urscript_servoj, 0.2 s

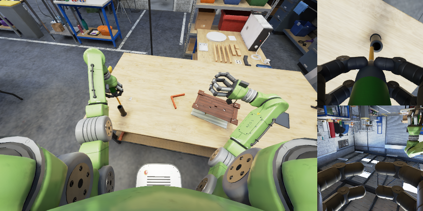R joints 44 -17 63 73 136 -121 -109, 501 -253 418, 57 82 0, -82 57 0, 13, tips 18 -14 131, 18 14 131, -18 15 131, -18 -14 131. L joints 10 -1 90 26 65 -152 -21, 536 274 257, 1 -3 -100, -26 97 -3, 7, tips 19 12 129, 18 -11 130, -18 -6 129, -18 9 129. Torso joints 726. Base. Camera 104 1 800, 55 0 -84, 1 -100 0
servoj([0.7634, -0.3002, 1.1058, 1.2777, 2.3709, -2.1091, -1.9061]) # right
rq_move(229) # right
set_thumb([0.018, -0.014, 0.131]) # right
set_index([0.018, 0.014, 0.131]) # right
set_middle([-0.018, 0.015, 0.131]) # right
set_ring([-0.018, -0.014, 0.131]) # right
servoj([0.1789, -0.0229, 1.5624, 0.4612, 1.1394, -2.6588, -0.3631]) # left
rq_move(242) # left
set_thumb([0.019, 0.012, 0.129]) # left
set_index([0.018, -0.011, 0.130]) # left
set_middle([-0.018, -0.006, 0.129]) # left
set_ring([-0.018, 0.009, 0.129]) # left
set_torso([0.726])
set_base([0.000, 0.000, 0.0000])

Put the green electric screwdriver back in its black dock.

servoj([0.7636, -0.2977, 1.1046, 1.2755, 2.3735, -2.1106, -1.9066]) # right
set_ring([-0.018, -0.015, 0.131]) # right
servoj([0.2027, -0.0217, 1.5098, 0.4991, 1.1063, -2.6298, -0.4014]) # left
rq_move(255) # left
set_thumb([0.019, 0.000, 0.120]) # left
set_index([0.018, 0.013, 0.106]) # left
set_middle([-0.019, 0.009, 0.119]) # left
set_ring([-0.018, -0.012, 0.112]) # left
set_base([0.000, 0.000, -0.0001])
